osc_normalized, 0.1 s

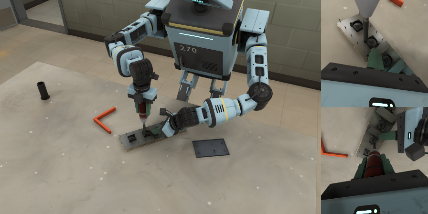R 590 -76 174, 0 0 -100, -1 100 0, 36. L 559 -35 43, 1 -74 -67, -100 -1 0, 0. Base. Camera 1352 357 921, -70 -32 -64, -42 91 0

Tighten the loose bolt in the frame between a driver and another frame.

[0.000, -0.002, -0.006, 0.000, 0.000, 0.000, 0.51, 0.000, 0.000, 0.000, 0.000, 0.000, 0.000, 1.00, 0.000, 0.000, 0.000]
